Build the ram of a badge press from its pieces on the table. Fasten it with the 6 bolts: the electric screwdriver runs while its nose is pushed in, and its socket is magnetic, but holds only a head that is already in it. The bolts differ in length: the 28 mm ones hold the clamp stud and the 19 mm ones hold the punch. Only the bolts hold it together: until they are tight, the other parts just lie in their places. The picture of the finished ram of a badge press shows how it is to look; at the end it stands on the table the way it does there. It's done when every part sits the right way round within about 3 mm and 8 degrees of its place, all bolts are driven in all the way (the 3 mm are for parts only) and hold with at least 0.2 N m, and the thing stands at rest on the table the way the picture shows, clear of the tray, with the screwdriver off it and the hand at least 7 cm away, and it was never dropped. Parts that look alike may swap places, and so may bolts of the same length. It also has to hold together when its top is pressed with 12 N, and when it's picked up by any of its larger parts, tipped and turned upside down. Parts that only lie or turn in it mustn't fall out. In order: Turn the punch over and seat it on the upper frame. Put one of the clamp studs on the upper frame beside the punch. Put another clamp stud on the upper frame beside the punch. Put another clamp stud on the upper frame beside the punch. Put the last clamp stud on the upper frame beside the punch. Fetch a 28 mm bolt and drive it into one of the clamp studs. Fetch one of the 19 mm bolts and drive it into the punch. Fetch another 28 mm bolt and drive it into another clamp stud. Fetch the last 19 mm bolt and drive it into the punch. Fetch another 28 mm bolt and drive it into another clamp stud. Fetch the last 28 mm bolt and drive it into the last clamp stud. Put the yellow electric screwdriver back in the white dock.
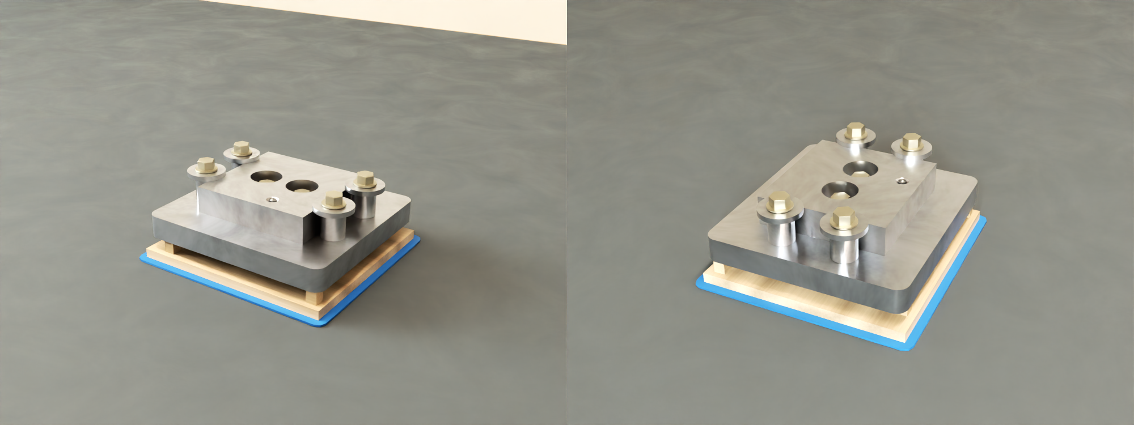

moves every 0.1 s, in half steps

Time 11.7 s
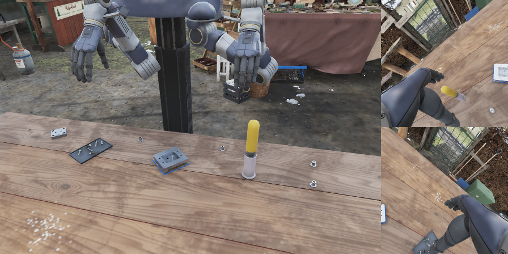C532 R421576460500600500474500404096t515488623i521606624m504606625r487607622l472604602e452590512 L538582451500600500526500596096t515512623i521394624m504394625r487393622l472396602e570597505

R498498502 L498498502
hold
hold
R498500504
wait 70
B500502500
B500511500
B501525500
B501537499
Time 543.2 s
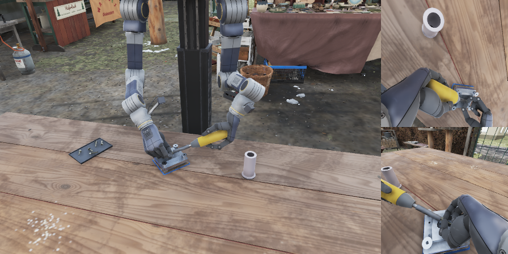C532 R477655447555584504508500400000t518540606i519554607m507545563r490544556l479542551e431618548 L511641450406532494467408523026t516476625i523435624m507435623r490457556l479458551e540620536

hold
hold
hold
hold
hold
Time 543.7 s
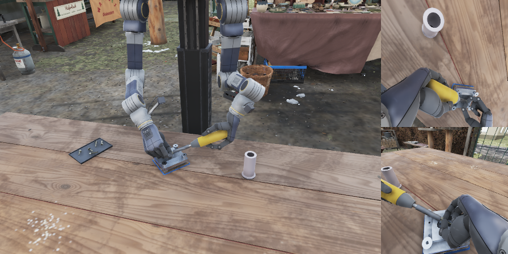C532 R477655447555584504508500400000t518540606i519554607m507545563r490544556l479542551e431618548 L511641450406532494467408523026t516476625i523435624m507435623r490457556l479458551e540620536

hold
hold
hold
hold
Lt504472491m499513494
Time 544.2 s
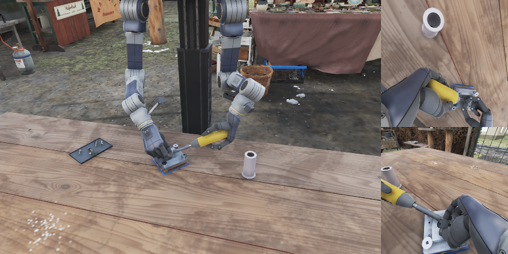C532 R477655447555584504508500400000t518540606i519554607m507545563r490544556l479542551e431618548 L511641451405532494467408523026t516476625i523435624m507435623r490457556l479458551e540620536

hold
hold
hold
hold
hold
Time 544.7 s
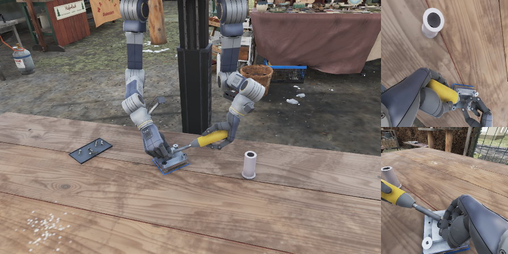C532 R477655447555584504508500400000t518540606i519554607m507545563r490544556l479542551e431618548 L511641450406532494467408523026t515476624i523435624m506435623r490457556l479458551e540620536

hold
hold
hold
hold
hold
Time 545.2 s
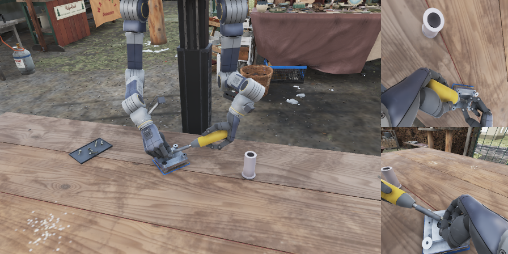C532 R477655447555584504508500400000t518540606i519554607m507545563r490544556l479542551e431618548 L511641450406532494467408523026t515475624i523435624m506435623r490457556l479458551e540620536

Lt504472491
hold
hold
hold
hold
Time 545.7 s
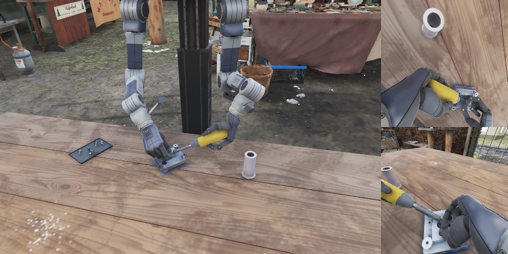C532 R477655447555584504508500400000t518540606i519554607m507545563r490544556l479542551e431618548 L511641450406532494467408523026t515475624i523435624m506435623r490457556l479458551e540620536

hold
hold
hold
hold
hold
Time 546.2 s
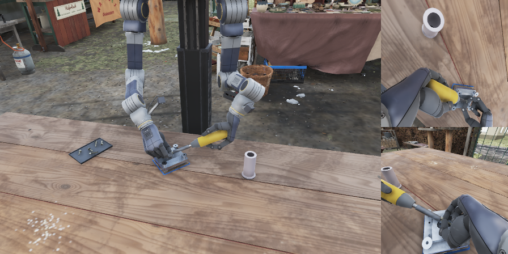C532 R477655447555584504508500400000t518540606i519554607m507545563r490544556l479542551e431618548 L511641450406532494467408523026t515475624i523435624m506435623r490457556l479458551e540620536

hold
Lt503472491
hold
hold
Lt504472491
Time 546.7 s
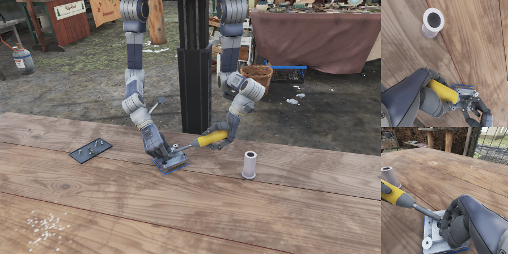C532 R477655447555584504508500400000t518540606i519554607m507545563r490544556l479542551e431618548 L511641450406532494467408523025t515475624i523435624m506435623r490457556l479458551e540620536

L488498501
L488496499
Ri501494497 L488498499
L488500499
L488502501
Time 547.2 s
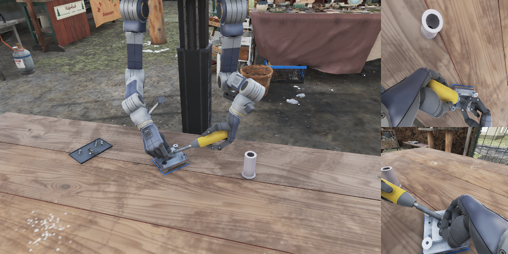C532 R477655447555584504508500400000t518541606i519554608m507545563r490544556l479542551e431618548 L511641450406532494467408523025t515475624i523435624m506435623r490457556l479458551e540620535

L489500505
Rt501506497 L491498507t503468489i499512497m500511497
L491498507
L489496507
L489494505t502470489i498515495m499513495
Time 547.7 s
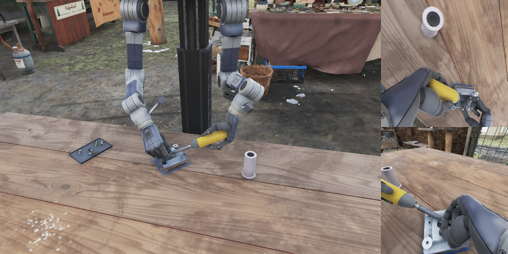C532 R477655447554584504508500400000t517540606i519554608m507545563r490544556l479542551e431618548 L511641451406532494467408523024t516473624i524434625m507434624r490457556l479458551e540620536

Lt502472489m499514495
L490496499t502473490
Li499515496
L490500503
hold
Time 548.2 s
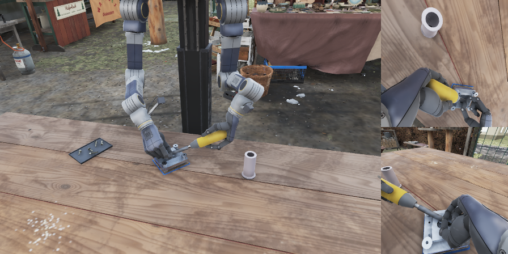C532 R477656447555584505508500400000t517540606i519555608m507545563r490544556l479542551e431618548 L511641450406533494467408523024t515473624i524434625m506434624r490457556l479458551e540620535

Lt503474491m500513495
Li497514496
Lt503475491
Rt501506497 Lt503476492
hold
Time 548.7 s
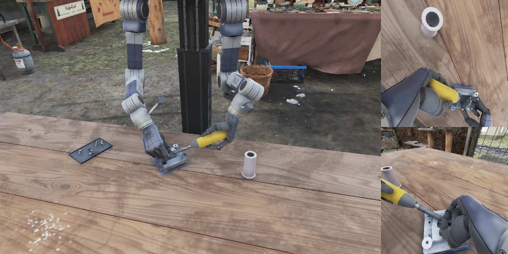C532 R477656447555584505508500400000t517540606i519555608m507545563r490544556l479542551e431618548 L511641450406533494467408523024t515473624i523434625m506434624r490457556l479458551e540620536

hold
hold
hold
hold
hold
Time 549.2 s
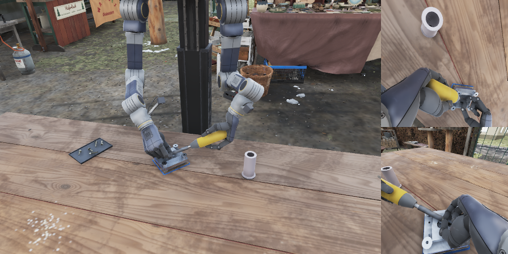C532 R477655447555584505508500400000t517540606i519555608m507545563r490544556l479542551e431618548 L511641450406532494467408523024t515473624i523434625m506434624r490457556l479458551e540620536

hold
hold
hold
hold
hold
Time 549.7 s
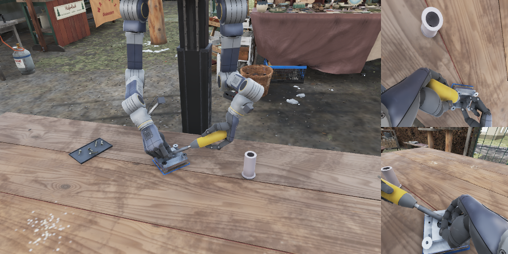C532 R477655447555584505508500400000t517540606i519555608m507545563r490544556l479542551e431618548 L511641450406532494467408523024t515473624i523434625m506434624r490457556l479458551e540620536

hold
hold
hold
hold
hold
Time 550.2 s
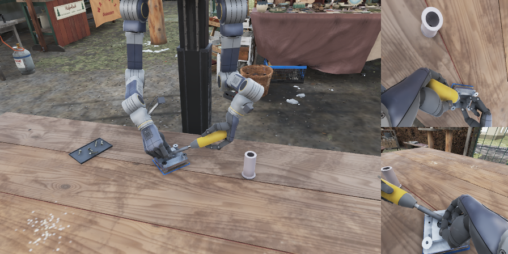C532 R477655447555584504508500400000t517540606i519555608m507545563r490544556l479542551e431618548 L511641450406532494467408523024t515473624i523434625m506434624r490457556l479458551e540620536

hold
hold
hold
hold
Lm499514494
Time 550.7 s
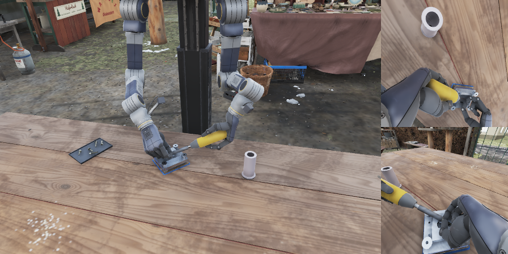C532 R477655447555584505508500400000t517540606i519555608m507545563r490544556l479542551e431618548 L511641450406532494467408523024t515473624i523434625m506434624r490457556l479458551e540620536

hold
hold
Li499515495
hold
hold
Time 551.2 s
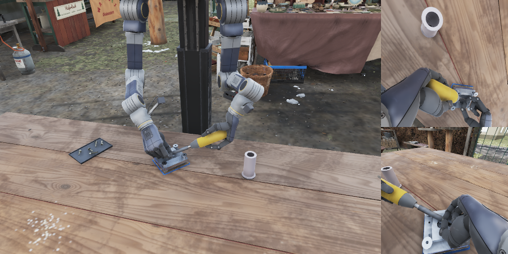C532 R477655447555584505508500400000t517540606i519555608m507545563r490544556l479542551e431618548 L511641450406532494467408523024t515473624i524434625m505434624r490457556l479458551e540620536

Lt503475491
hold
Lm500514494
Li497515495
Lt503474491m500515494
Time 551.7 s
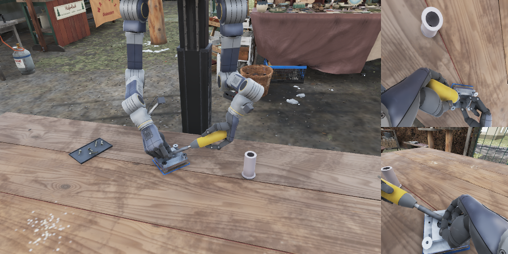C532 R477655447555584505508500400000t517540606i519555608m507545563r490544556l479542551e431618548 L511641450406532494467408523024t516473624i523434625m505434624r490457556l479458551e540620536

Li497516495
hold
Lt503473491
Rt502505497
hold
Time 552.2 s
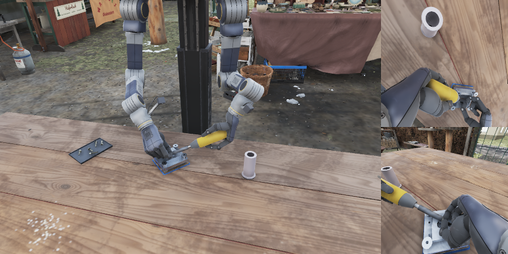C532 R477656447555584505508500400000t517540606i519555608m507545563r490544556l479542551e431618548 L511641450406532494467408523024t516473624i523434625m505434624r490457556l479458551e540620536

hold
Lt503474491m500515493
Li499516495
hold
hold
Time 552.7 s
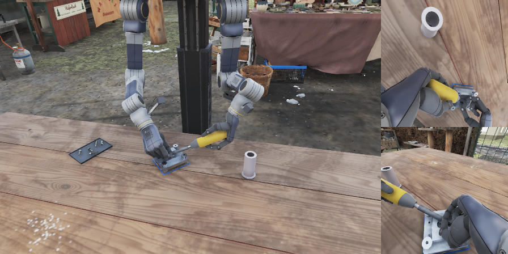C532 R477656447555584505508500400000t517540606i519555608m507545563r490544556l479542551e431618548 L511641450406532494467408523024t516473624i523434625m506434624r490457556l479458551e540620536

hold
hold
hold
hold
hold
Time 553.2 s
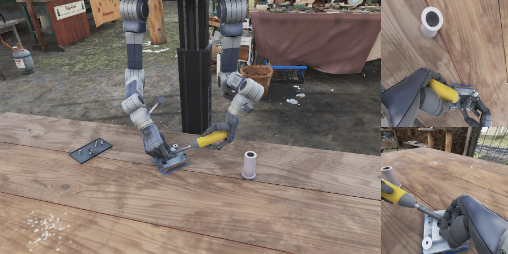C532 R477655447555584505508500400000t517540606i519555608m507545563r490544556l479542551e431618548 L511641450406532494467408523024t516473624i524434625m506434624r490457556l479458551e540620536

hold
hold
Ri502493495
hold
hold
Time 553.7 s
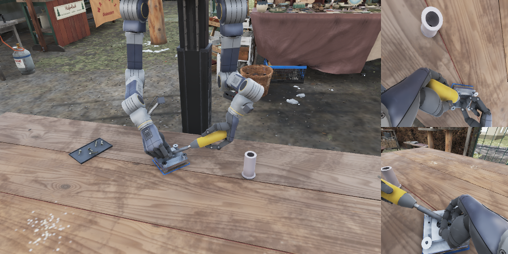C532 R477655447555584504508500400000t518540606i520554608m507545563r490544556l479542551e431618548 L510641450406532494467408523024t516473624i524434625m506434624r490457556l479458551e540620536

hold
Ri500495498 L492498503
R502502504t501506496i500497500 L494498503
Rt500504498i500499501m500500503r500498503l500499502 L496498502
Rt500498499i499505502m500499506r500497506l500499504 L496496502t502475492
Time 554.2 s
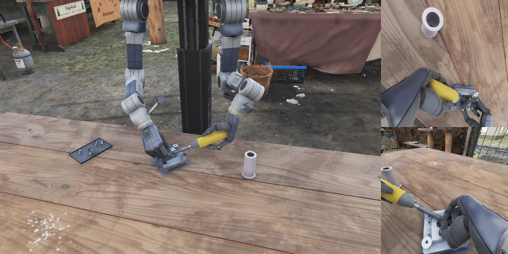C532 R477655447555584504508500400000t518540606i520551605m507545563r490543556l479541551e431618548 L511641450406532494467408523024t516473624i524434625m506434624r490457556l479458551e540620536

Rt500495500i499508502m499501508r501496508l500498508 L498496502
Ri499508502m499499508r500498507l500498506 L500496502
R500502504500500502500t500492501i498511502r500500505l500499504
R498498502i498509501m500499503 Lt503475492
Ri499504500
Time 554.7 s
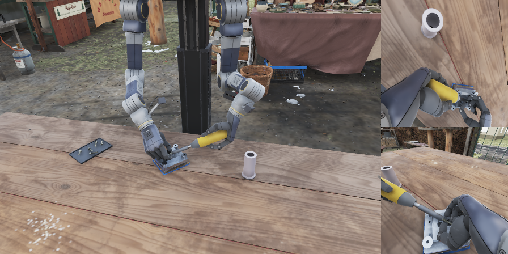C532 R477656448554584505508500400008t518531607i518565608m506543574r490540566l479539559e431618548 L511641450405532494468408523024t515473624i524434625m506434624r490457556l479458551e540620535

Rt500497500 L500496502
Ri500499500
R498496502t500499500
R498494502
R496490502 Lt504475492
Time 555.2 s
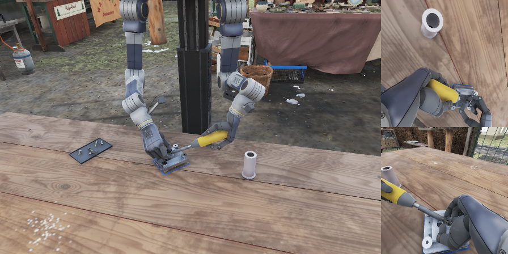C532 R477655448554584504508500400010t518529607i518565608m506543574r490540566l479539559e431618548 L511641450405532494468408523024t515473624i524434625m506434624r490457556l479458551e540620535

R494482503 L500496504
R490476501500498500500 L502494504
R484474498500496498500 L507492505
R475476493500496496500 L510490503
R466484486501494494500 L514484502
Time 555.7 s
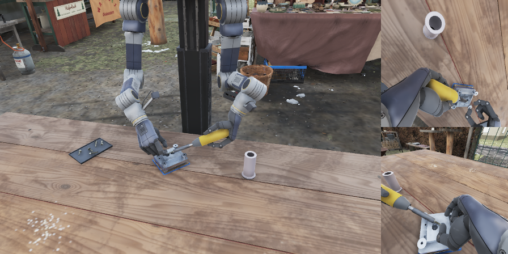C532 R472649446556583506511500401010t518529607i518565608m506543574r490540566l479539559e430618546 L513640451405532494468408523024t515473624i524434625m506434624r490457556l479458551e540620535

R462492482503490492500 L516478502
R455498479501488490500 L516470502498502500500
R451502477501490490500 L514462502496506498500
R451504477501490490500 L508458501491512495500
R455506479501490490500t500499500i500501500 L498458498485520492500m500516492
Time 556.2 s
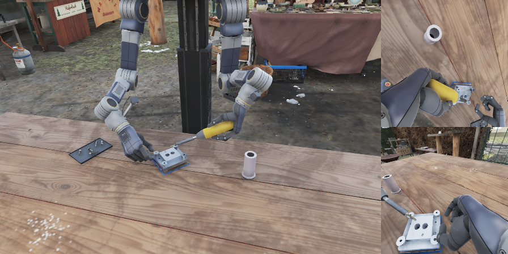C532 R460649440562577513521500402010t518529607i518565608m506543574r490540566l479539559e424614537 L516631451406534499467410529024t515473624i524434625m506434624r490457556l479458551e541620531

R462508482501492492500 L487460495479532488500
R470506487501494494500 L481460494474540485500
R481504492500496496500 L477462493472544481500
R490502497500498498500 L475464493470544481500t503476492m499515492
L475466495470544481500
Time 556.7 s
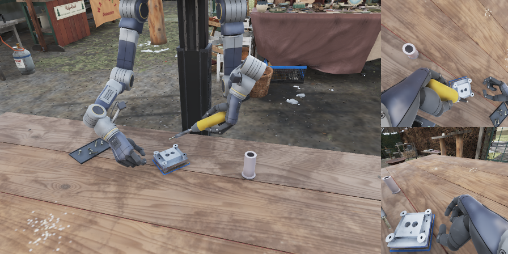C532 R455651437565574516525500403011t518528607i518566608m506543574r490540566l479539559e421611531 L511623449415549520471425559024t516473624i524434625m507434624r490457556l479458551e543619521

R498500502 L475468495470544483500
L473470495470544483500t504475492i497516494m499516492
L473470495470544481500
L473472497470544481500
L473474497470544483500t504474491
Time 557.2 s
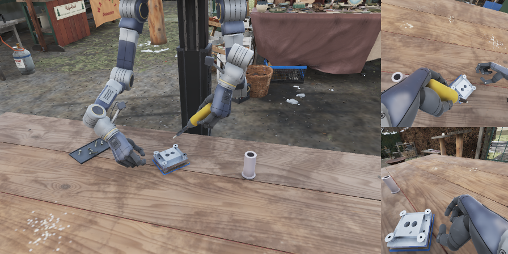C532 R454651437565574516525500403011t518528607i518566608m506543574r490540566l479539559e421611530 L504616448441573536493452587024t516473625i522434625m505435624r490457556l479458551e545617512

R500498504 L473474497470544483500t504473491
L473474497468544482500i499517495m500516492
L472474499468544482500
L472476501470544481500e508488469
L470476501470544483500
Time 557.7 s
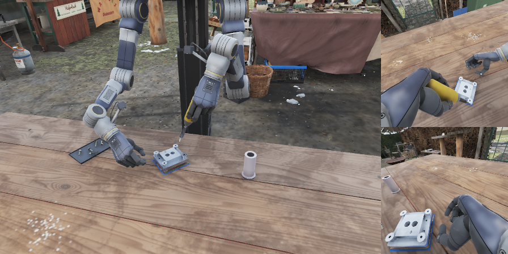C532 R454651437565574517525500403011t518528607i518566608m506543574r490540566l479539559e421611531 L498610447471591530526477594024t516474625i524434625m505435624r490457556l479458551e546614504

L472476499470544483500t503474491
L472478501470544481500t503475492i497516494m500515492
L472482501470544481500t503476492i497515494
L474484501472542483500i498515495m500514493
L478488503474540485500i499514495
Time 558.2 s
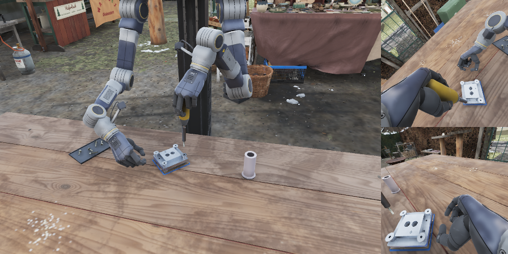C532 R454651437565574517525500403011t518528607i518566608m506543574r490540566l479539559e421611531 L492607446494599513557493582024t515474625i522435625m505435624r490457556l479458551e546611497

L482498504479532488500t503474492i499515495
L488508503485522492500m500515492
L494516503
L500518502498504498500
L500514502
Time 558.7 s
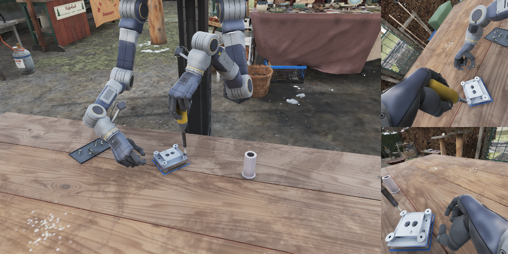C532 R454651437565574516525500403011t518528607i518566608m506543574r490540566l479539559e421611531 L489610446503600501571497570024t515474625i523435625m505435624r490457556l479458551e547612499

L500506502
L500500502
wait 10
Lt503475492
hold
hold
Lt503474492
hold
hold
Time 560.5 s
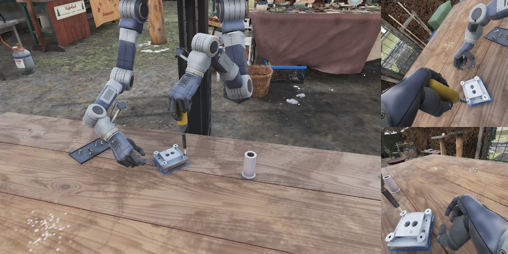C532 R454651437565574517525500403011t518528607i518566608m506543574r490540566l479539559e421611531 L489611445503600501571497570024t515474625i523435625m505435624r490457556l479458551e547612500

hold
hold
hold
Lt502474492
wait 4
Lm500514493
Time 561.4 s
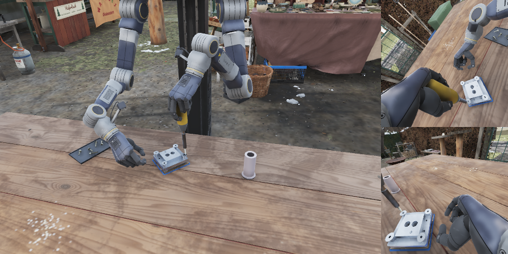C532 R454651437565574517525500403011t518528607i518566608m506543574r490540566l479539559e421611531 L489611445503600501571497570024t515474625i523435625m505435624r490457556l479458551e547612500

hold
hold
hold
hold
hold
hold
hold
hold
hold
Lt503475492
hold
Li498516495
Lt503474492
hold
hold
Lt503475492
Li498515494
hold
hold
Lt503474492
Lt503473491
Li498516494
Lm500515492
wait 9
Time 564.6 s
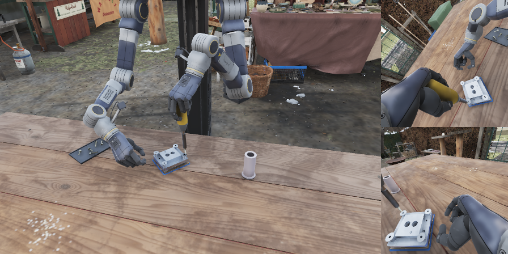C532 R454651437565574517525500403011t518528607i518566608m506543574r490540566l479539559e421611531 L489611445503600501571497570024t515474625i522435625m505435624r490457556l479458551e547612500

hold
hold
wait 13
L496498504
L495498505
L495496505
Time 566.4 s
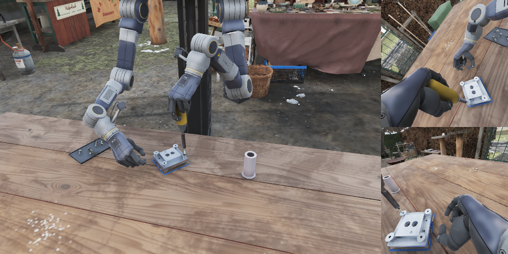C532 R454651437565574517525500403011t518528607i518566608m506543574r490540566l479539559e421611531 L489611446503600501571497570024t515474625i522435625m505435624r490457556l479458551e546612500

hold
hold
L500498502
L500502500
L500504500
L500506502
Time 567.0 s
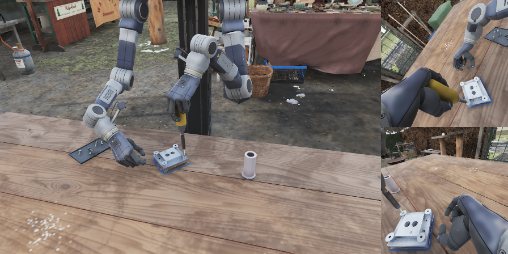C532 R454651437565574517525500403011t518528607i518566608m506543574r490540566l479539559e421611531 L488612445503600501571497570024t515474625i522435625m505435624r490457556l479458551e546612501

L500504502
hold
hold
hold
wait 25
Lt502473491
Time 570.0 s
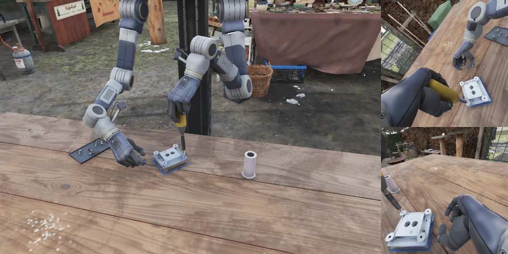C532 R454651437565574517525500403011t518528607i518566608m506543574r490540566l479539559e421611531 L488613445503600501571497570024t515474625i522435625m505435624r490457556l479458551e546613501

hold
hold
Lt503473491
hold
hold
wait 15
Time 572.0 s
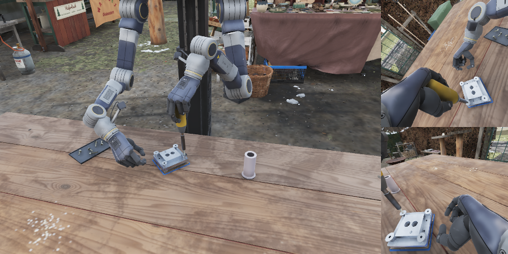C532 R454651437565574516525500403011t518528607i518566608m506543574r490540566l479539559e421611531 L488613445503600501571497570024t515474625i522435625m505435624r490457556l479458551e546613501

hold
hold
L500500504
L500504504
L499506508
L495504511
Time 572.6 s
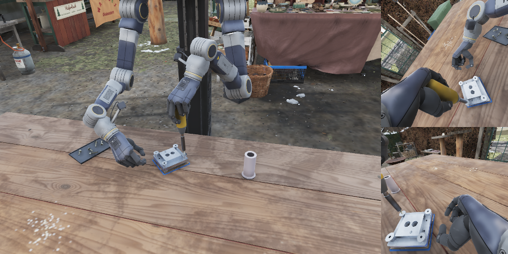C532 R454651437565574517525500403011t518528607i518566608m506543574r490540566l479539559e421611531 L488614446503600501571497570024t515474625i522435625m505435624r490457556l479458551e546613503

L492502515
L488500518
L488500516
L488498516
L491500511
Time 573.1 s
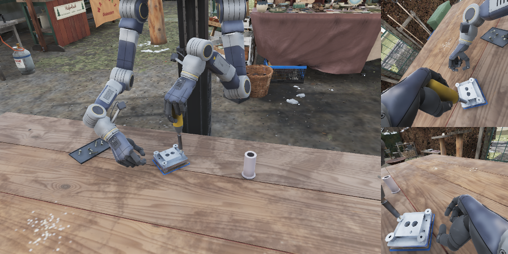C532 R454651437565574517525500403011t518528607i518566608m506543574r490540566l479539559e421611531 L485615450503600501571497570024t515474625i522435625m505435624r490457556l479458551e545614505

L497504506
L500506504
L502504504
L502500502
L502498502
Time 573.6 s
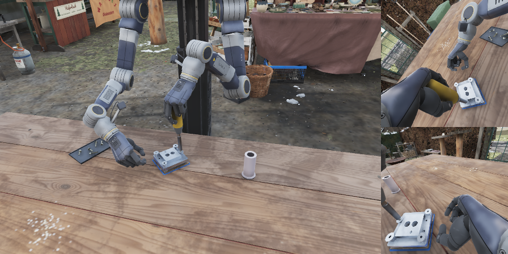C532 R454651437565574516525500403011t518528607i518566608m506543574r490540566l479539559e421611531 L485617450503600501571497570024t515474625i522435625m505435624r490457556l479458551e545615506

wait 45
Lm500516491
hold
hold
hold
Lt503472491
L500500500
L498506500
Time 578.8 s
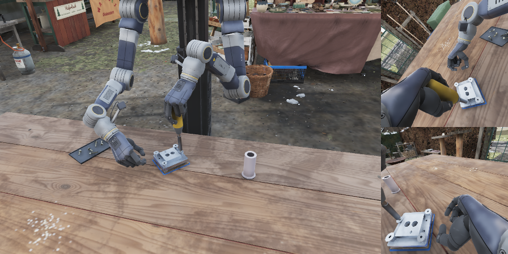C532 R454651437565574516525500403011t518528607i518566608m506543574r490540566l479539559e421611531 L485617450503600501571497570024t515474625i522435624m506436624r490457556l479458551e545615506

L498512500m500515492
hold
L500508502
L502508502t504472491
L502508502
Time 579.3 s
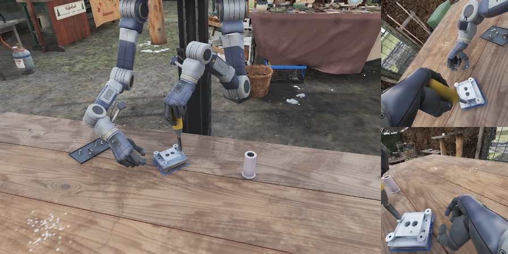C532 R454651437565574516525500403011t518528607i518566608m506543574r490540566l479539559e421611531 L485618450503600501571497570024t515474625i522435624m506435623r490457556l479458551e545615507

L500508504
L500510504
hold
hold
hold
